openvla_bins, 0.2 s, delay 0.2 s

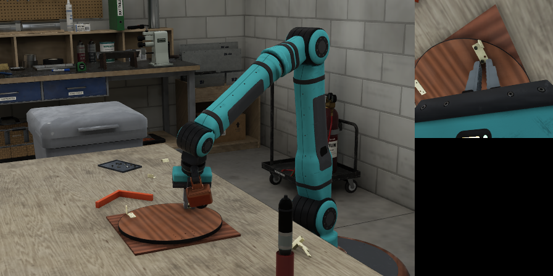R -53 197 1824, -9 86 50, 99 3 13, 10. Camera 644, -2 -97 -23

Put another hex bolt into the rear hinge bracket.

122 109 136 122 129 126 24
